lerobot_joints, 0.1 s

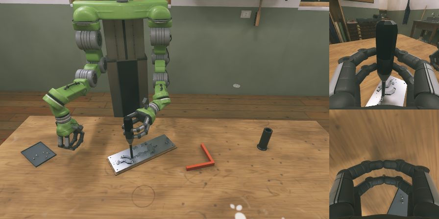R joints 17 -15 89 31 52 -130 65, 508 -305 41, 6 7 -100, 83 -55 1, 0, tips 18 -8 130, 18 5 130, -18 6 130, -18 -7 130. L joints -11 -26 65 65 73 -46 43, 615 -47 173, 71 -70 -11, -70 -71 0, 27, tips 18 22 147, 18 -20 145, -18 -20 144, -18 23 147. Torso joints 594. Base. Camera 1292 -64 717, -81 20 -55, 23 97 1
{"right_j1.pos": 16.7, "right_j2.pos": -15.0, "right_j3.pos": 88.9, "right_j4.pos": 31.3, "right_j5.pos": 51.8, "right_j6.pos": -129.9, "right_j7.pos": 64.9, "right_grip.pos": 0, "right_thumb_x.pos": 18.2, "right_thumb_y.pos": -7.7, "right_thumb_z.pos": 129.6, "right_index_x.pos": 18.4, "right_index_y.pos": 5.1, "right_index_z.pos": 130.0, "right_middle_x.pos": -18.4, "right_middle_y.pos": 6.2, "right_middle_z.pos": 130.2, "right_ring_x.pos": -18.4, "right_ring_y.pos": -7.3, "right_ring_z.pos": 130.2, "left_j1.pos": -10.8, "left_j2.pos": -26.5, "left_j3.pos": 65.2, "left_j4.pos": 65.5, "left_j5.pos": 73.1, "left_j6.pos": -45.7, "left_j7.pos": 43.1, "left_grip.pos": 21, "left_thumb_x.pos": 18.1, "left_thumb_y.pos": 22.5, "left_thumb_z.pos": 146.7, "left_index_x.pos": 18.4, "left_index_y.pos": -20.4, "left_index_z.pos": 144.6, "left_middle_x.pos": -18.4, "left_middle_y.pos": -20.0, "left_middle_z.pos": 143.9, "left_ring_x.pos": -18.4, "left_ring_y.pos": 22.8, "left_ring_z.pos": 146.8, "t1.pos": 594.4, "forward.pos": 0.0, "left.pos": 0.0, "turn_left.pos": 0.0}

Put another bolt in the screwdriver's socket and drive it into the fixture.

{"right_j1.pos": 15.4, "right_j2.pos": -15.2, "right_j3.pos": 87.3, "right_j4.pos": 32.6, "right_j5.pos": 50.8, "right_j6.pos": -127.8, "right_j7.pos": 71.5, "right_grip.pos": 0, "right_thumb_x.pos": 18.2, "right_thumb_y.pos": -7.0, "right_thumb_z.pos": 129.6, "right_index_x.pos": 18.4, "right_index_y.pos": 2.3, "right_index_z.pos": 128.6, "right_middle_x.pos": -18.4, "right_middle_y.pos": 2.6, "right_middle_z.pos": 128.0, "right_ring_x.pos": -18.4, "right_ring_y.pos": -4.0, "right_ring_z.pos": 128.1, "left_j1.pos": -10.7, "left_j2.pos": -26.6, "left_j3.pos": 65.9, "left_j4.pos": 64.3, "left_j5.pos": 73.5, "left_j6.pos": -46.1, "left_j7.pos": 42.5, "left_grip.pos": 10, "left_thumb_x.pos": 18.0, "left_thumb_y.pos": -8.6, "left_thumb_z.pos": 131.7, "left_index_x.pos": 18.4, "left_index_y.pos": 20.4, "left_index_z.pos": 121.8, "left_middle_x.pos": -18.4, "left_middle_y.pos": 19.3, "left_middle_z.pos": 122.1, "left_ring_x.pos": -18.4, "left_ring_y.pos": -21.4, "left_ring_z.pos": 120.2, "t1.pos": 593.9, "forward.pos": 0.0, "left.pos": 0.0, "turn_left.pos": 0.0}
